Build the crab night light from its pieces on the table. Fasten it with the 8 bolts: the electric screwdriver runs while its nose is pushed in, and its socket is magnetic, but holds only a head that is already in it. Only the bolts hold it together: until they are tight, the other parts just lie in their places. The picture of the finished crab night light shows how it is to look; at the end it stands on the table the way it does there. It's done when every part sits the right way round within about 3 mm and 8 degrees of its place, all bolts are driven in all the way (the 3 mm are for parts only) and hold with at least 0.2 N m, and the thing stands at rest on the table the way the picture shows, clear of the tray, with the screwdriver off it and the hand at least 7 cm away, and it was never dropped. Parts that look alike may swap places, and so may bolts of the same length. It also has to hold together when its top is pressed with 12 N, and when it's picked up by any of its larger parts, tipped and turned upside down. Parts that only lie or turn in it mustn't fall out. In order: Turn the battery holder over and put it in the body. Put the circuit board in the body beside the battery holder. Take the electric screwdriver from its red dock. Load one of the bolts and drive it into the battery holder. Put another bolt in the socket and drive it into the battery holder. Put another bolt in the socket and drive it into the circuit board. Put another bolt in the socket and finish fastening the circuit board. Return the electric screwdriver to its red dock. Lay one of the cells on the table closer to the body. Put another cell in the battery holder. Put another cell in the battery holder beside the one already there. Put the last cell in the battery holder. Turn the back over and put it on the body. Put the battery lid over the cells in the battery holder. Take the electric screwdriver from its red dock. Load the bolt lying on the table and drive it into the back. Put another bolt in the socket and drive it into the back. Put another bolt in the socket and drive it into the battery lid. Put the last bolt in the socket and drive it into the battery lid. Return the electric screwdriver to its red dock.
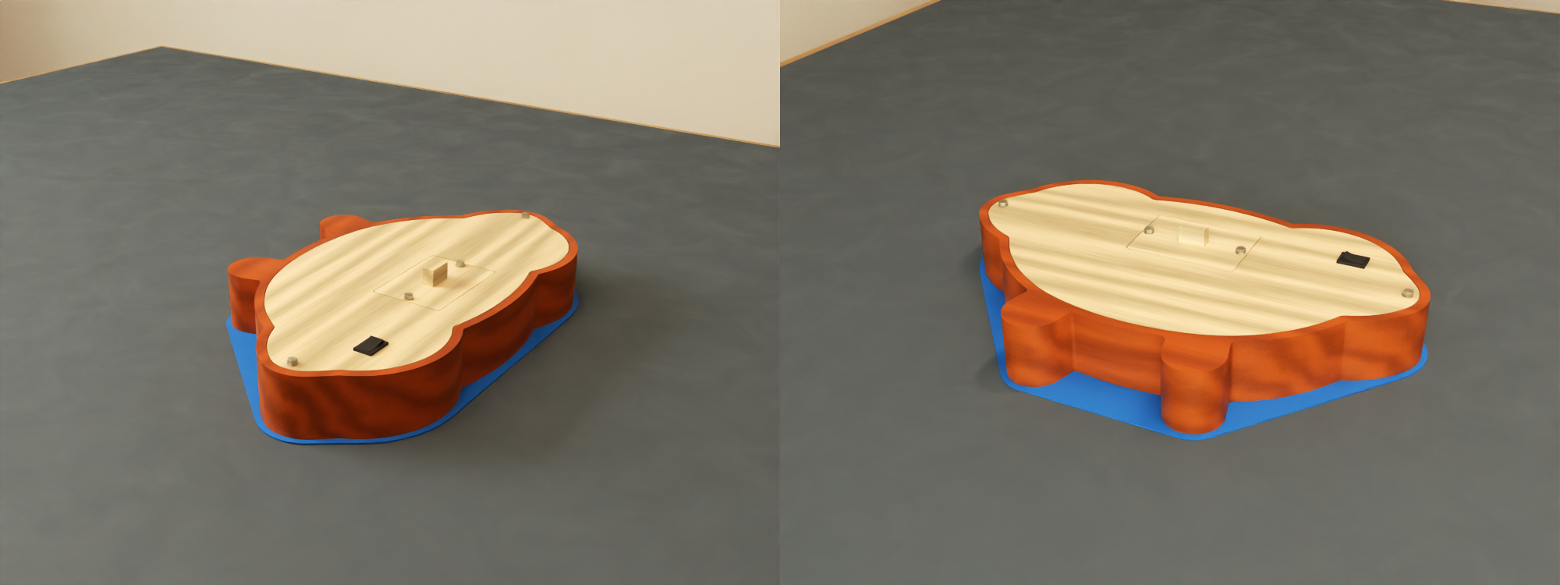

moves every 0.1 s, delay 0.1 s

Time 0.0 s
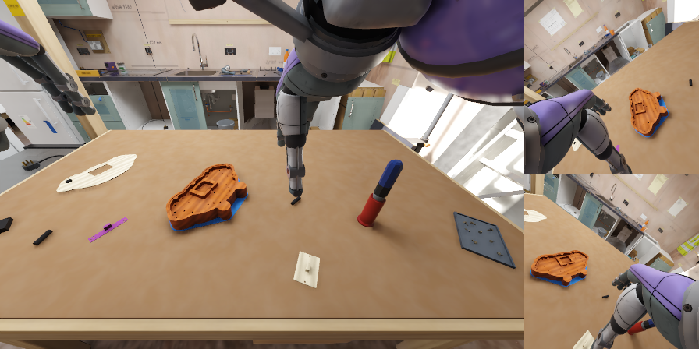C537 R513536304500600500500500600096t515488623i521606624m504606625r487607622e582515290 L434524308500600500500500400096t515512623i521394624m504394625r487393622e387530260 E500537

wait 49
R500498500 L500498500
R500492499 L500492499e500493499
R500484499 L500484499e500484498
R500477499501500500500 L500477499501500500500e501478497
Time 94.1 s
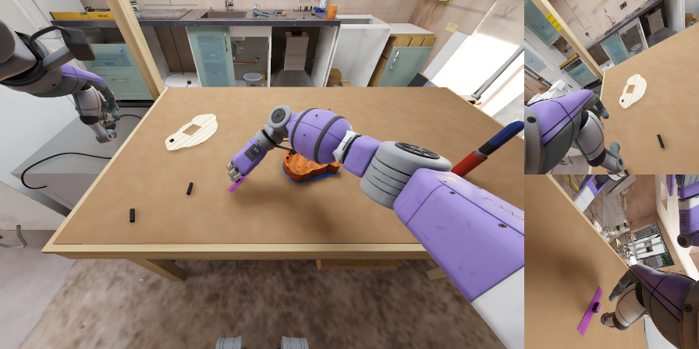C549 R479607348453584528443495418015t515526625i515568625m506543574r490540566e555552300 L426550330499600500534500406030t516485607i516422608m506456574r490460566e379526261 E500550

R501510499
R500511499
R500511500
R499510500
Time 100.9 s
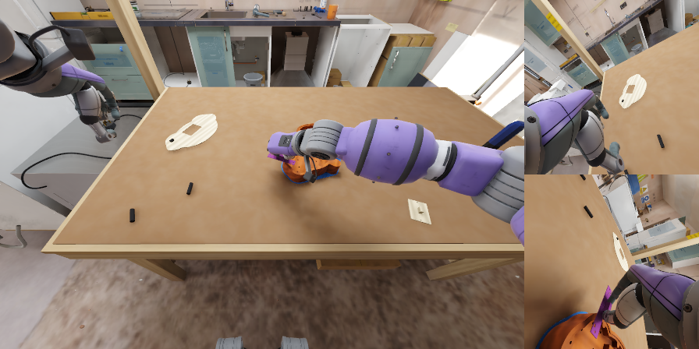C549 R516599362518584550410494543006t515532624i516560626m506545565r490542557e591545288 L426550330499600500534500406030t516485607i516422608m506456574r490460566e379526261 E500550

R516498507500518500500
R515498507500518500500
R515498507500518500500
R515498507500518500500
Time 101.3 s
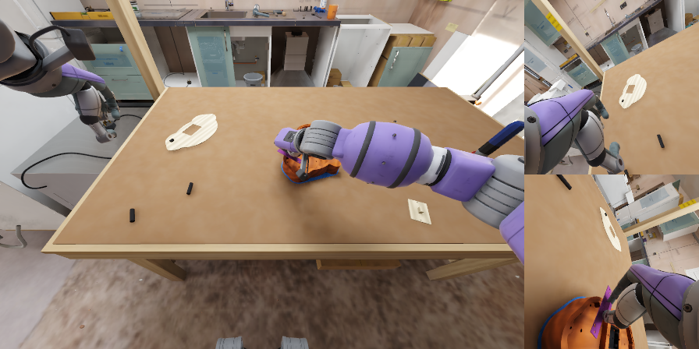C549 R524598365531584544425494566006t515532624i516560626m506545565r490542557e590549288 L426550330499600500534500406030t516485607i516422608m506456574r490460566e379526261 E500550

R516498506500518499500e493500505
R516498507500518499500
R515498508500518500500
R515499508500518500500
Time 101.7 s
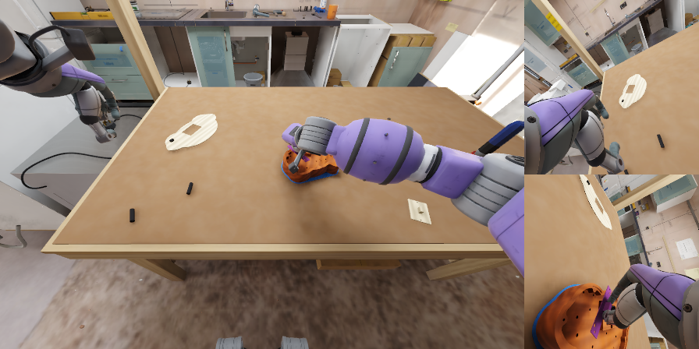C549 R531597367542584533446494584006t515532624i516560626m506545565r490542557e587550289 L426550330499600500534500406030t516485607i516422608m506456574r490460566e379526261 E500550

R515499507500517500500
R517498507500518499500
R516498507500518500500
R516498508500518500500
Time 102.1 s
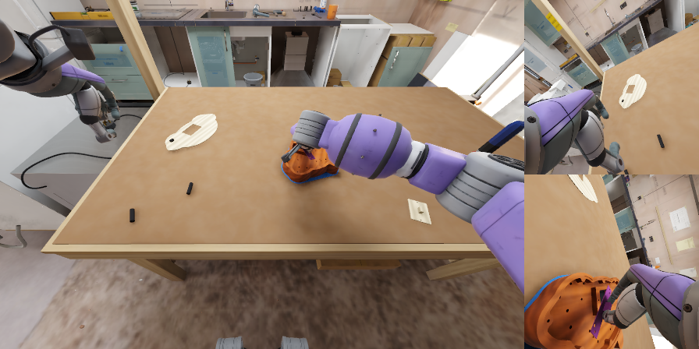C549 R538597370549585521470494595006t515532624i516560626m506545565r490542557e583551291 L426550330499600500534500406030t516485607i516422608m506456574r490460566e379526261 E500550

R517498508500518500500
R517498508500518500500e487496508
R516498508500518499500
R517498508500518499500
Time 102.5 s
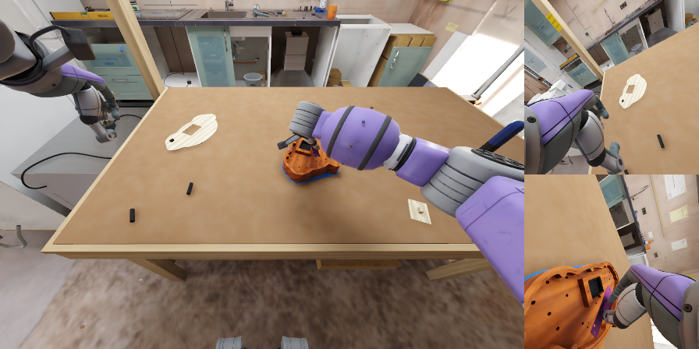C549 R545596373552585508493494600006t515532624i516560626m506545565r490542557e578551294 L426550330499600500534500406030t516485607i516422608m506456574r490460566e379526261 E500550

R516498508500518500500
R516498508500518500500
R516499507500517500500
R514501506500514500500
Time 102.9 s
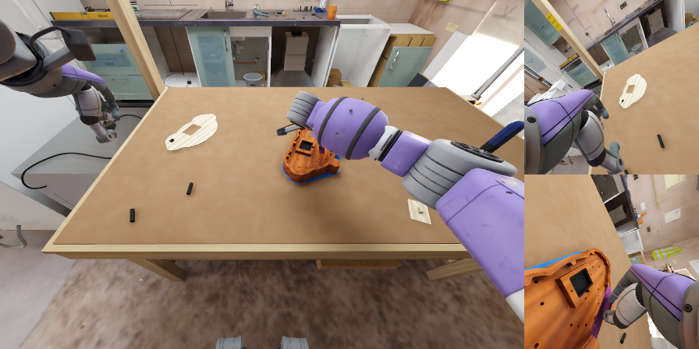C549 R553595376552585492524495597006t515532624i516560626m506545565r490542557e571550297 L426550330499600500534500406030t516485607i516422608m506456574r490460566e379526261 E500550

R510505504500511500500
R505512503
R502516501
R500515500500500499500
